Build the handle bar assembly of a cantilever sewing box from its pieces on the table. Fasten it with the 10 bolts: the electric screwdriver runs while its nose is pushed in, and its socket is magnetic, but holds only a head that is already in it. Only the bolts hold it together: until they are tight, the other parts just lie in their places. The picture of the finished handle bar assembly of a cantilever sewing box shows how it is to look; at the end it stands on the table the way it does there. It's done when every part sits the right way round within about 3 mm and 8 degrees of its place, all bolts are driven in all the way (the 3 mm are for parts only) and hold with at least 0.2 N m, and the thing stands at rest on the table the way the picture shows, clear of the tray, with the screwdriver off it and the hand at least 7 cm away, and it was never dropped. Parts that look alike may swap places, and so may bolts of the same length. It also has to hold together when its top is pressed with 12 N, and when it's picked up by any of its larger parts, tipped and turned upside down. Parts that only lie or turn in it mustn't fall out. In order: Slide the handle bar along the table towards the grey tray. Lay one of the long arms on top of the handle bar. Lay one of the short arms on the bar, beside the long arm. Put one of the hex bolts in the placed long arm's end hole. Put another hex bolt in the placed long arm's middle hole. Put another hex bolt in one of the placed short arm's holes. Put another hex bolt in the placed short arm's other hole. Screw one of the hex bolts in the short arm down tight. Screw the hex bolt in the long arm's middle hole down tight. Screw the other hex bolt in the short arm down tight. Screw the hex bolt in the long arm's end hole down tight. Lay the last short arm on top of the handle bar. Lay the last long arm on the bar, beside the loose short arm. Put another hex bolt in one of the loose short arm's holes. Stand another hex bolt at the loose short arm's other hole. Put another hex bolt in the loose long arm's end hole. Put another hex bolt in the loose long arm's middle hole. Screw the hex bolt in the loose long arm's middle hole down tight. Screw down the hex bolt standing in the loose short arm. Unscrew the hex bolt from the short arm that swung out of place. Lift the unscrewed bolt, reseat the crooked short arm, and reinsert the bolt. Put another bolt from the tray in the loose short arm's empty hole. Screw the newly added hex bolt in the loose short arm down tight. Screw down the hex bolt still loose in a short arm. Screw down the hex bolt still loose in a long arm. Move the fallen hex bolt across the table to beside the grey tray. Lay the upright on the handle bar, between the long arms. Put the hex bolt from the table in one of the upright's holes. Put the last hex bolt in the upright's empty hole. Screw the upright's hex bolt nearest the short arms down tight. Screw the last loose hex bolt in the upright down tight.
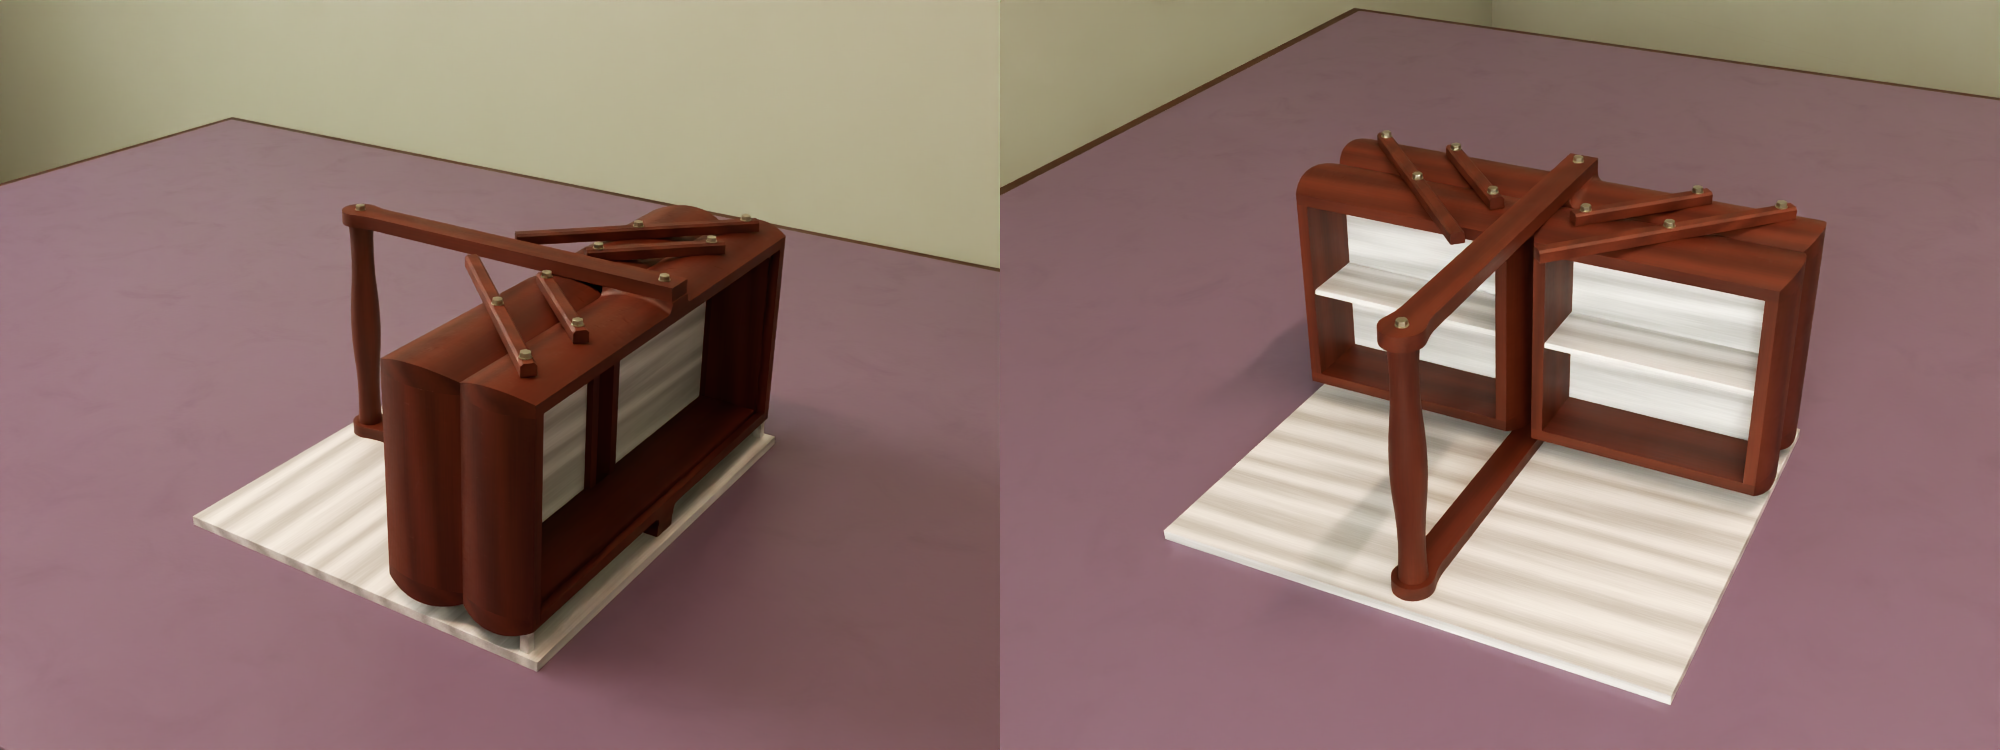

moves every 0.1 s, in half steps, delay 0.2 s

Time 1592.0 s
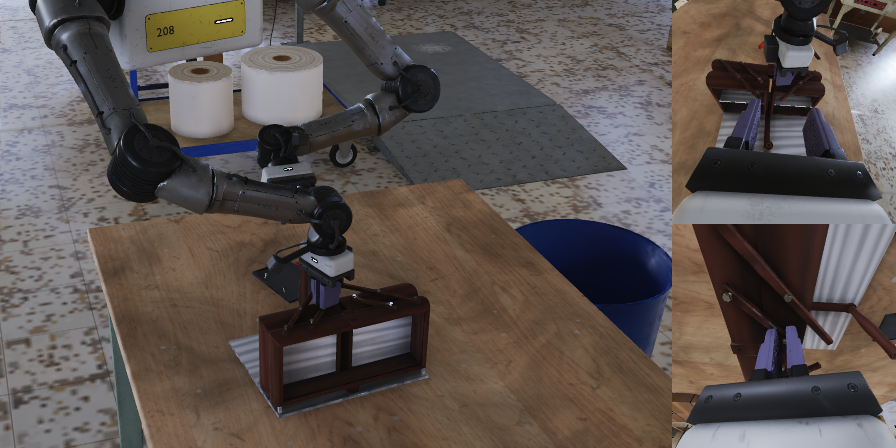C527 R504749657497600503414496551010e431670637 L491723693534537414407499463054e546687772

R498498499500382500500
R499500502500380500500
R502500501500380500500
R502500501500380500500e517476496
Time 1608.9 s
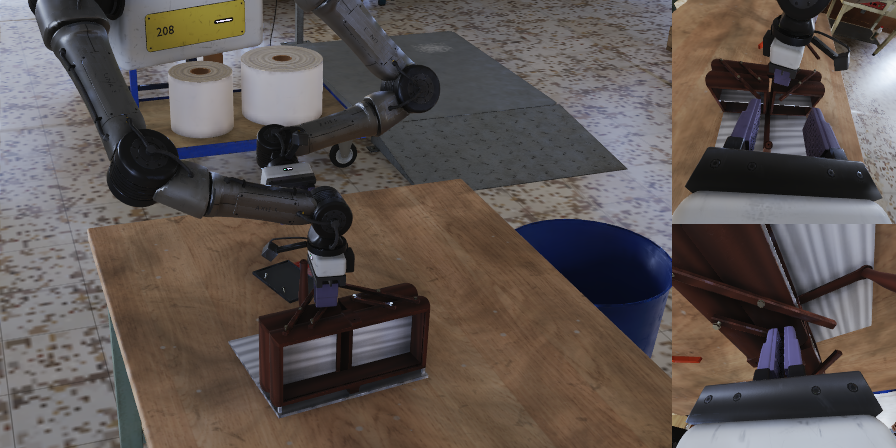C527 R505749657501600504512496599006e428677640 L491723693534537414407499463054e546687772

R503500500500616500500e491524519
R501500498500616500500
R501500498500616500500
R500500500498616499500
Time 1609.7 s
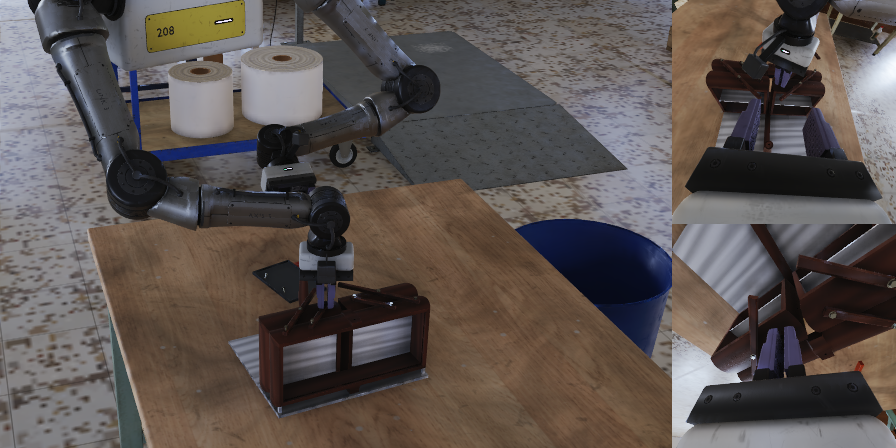C527 R506749654504600499598496481006e424688651 L491723693534537414407499463054e546687772

R502502501500616500500
R502502501500588500515
R500500500501500498504
R500500500501420498500e499480467
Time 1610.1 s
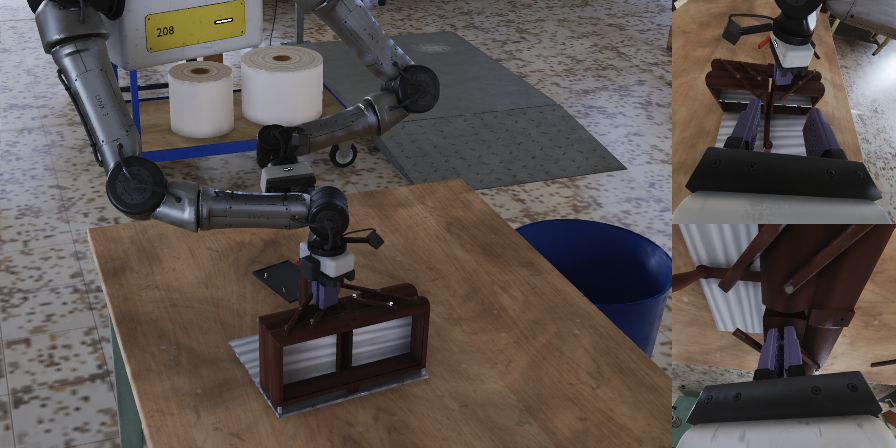C527 R504749653501600496546496411006e423694659 L491723693534537414407499463054e546687772

R500500500500388500500
R501500498500382500500
R500498500500382500500
R500500500500384500500e506468466
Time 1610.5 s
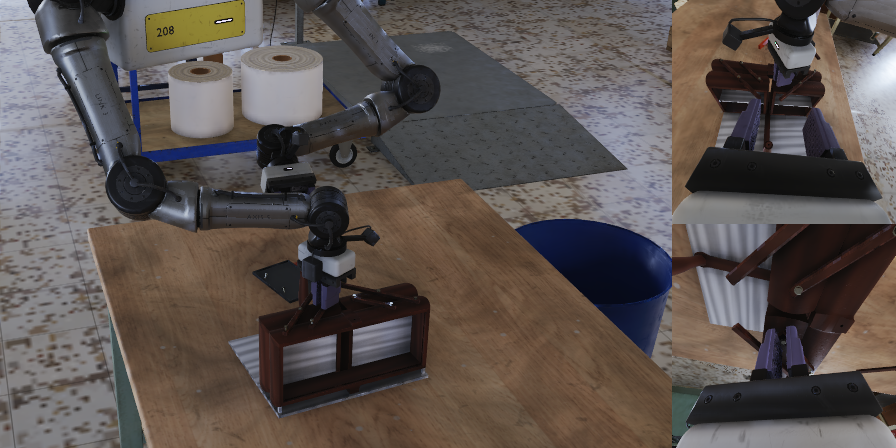C527 R506749654504600498593496463010e424689652 L491723693534537414407499463054e546687772

R500500500502384501500
R501500498502384501500
R500500500500382500500
R500500500501384498500e510470474
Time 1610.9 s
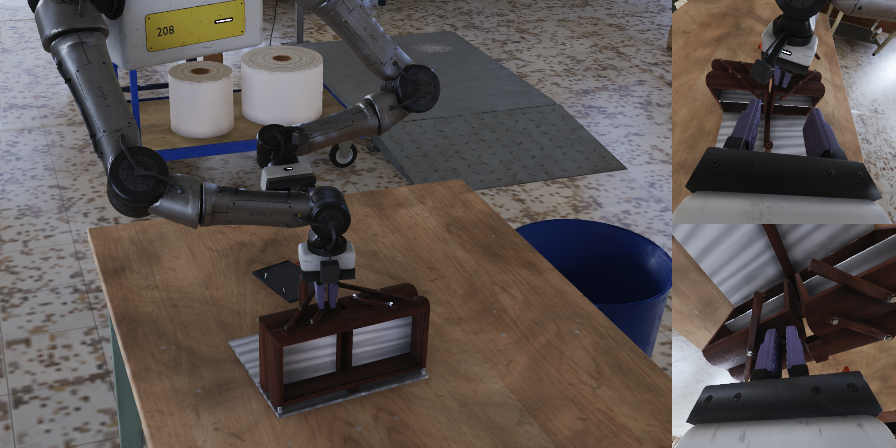C527 R507749655504600501588496548010e426683645 L491723693534537414407499463054e546687772

R498500499502384501500
R498498499500384500500
R500500500500384500500
R500500500500384500500
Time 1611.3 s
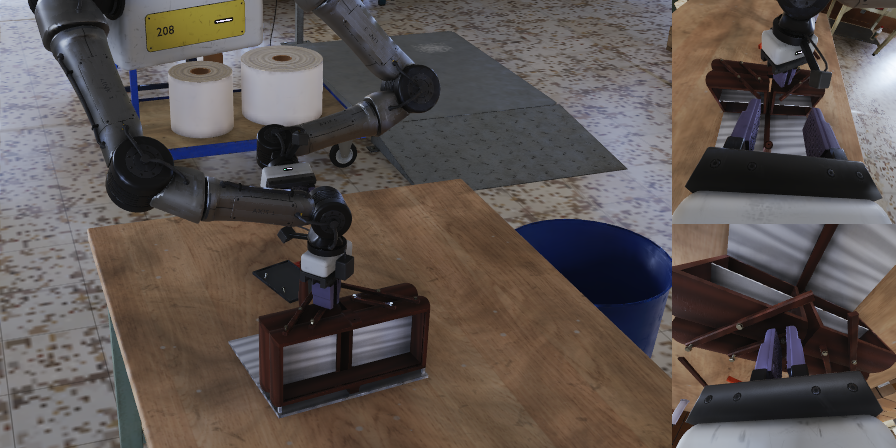C527 R506749657502600504519496598010e428677641 L491723693534537414407499463054e546687772

R500500500500384500500e515470483
R500500500500382500500
R500500500500382500500
R502500501500384500500
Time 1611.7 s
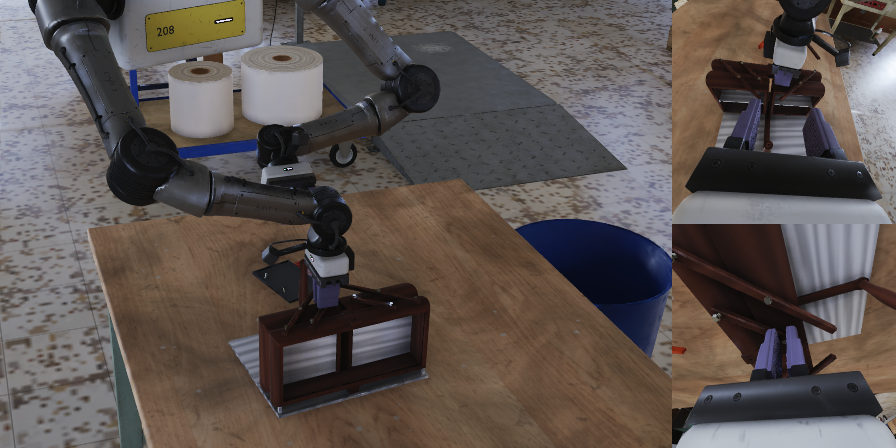C527 R504749657498600503437496577010e430671637 L491723693534537414407499463054e546687772

R502500501500384500500
R502500501500384500500e516474490
R500500500500384500500
R500500500500382500500
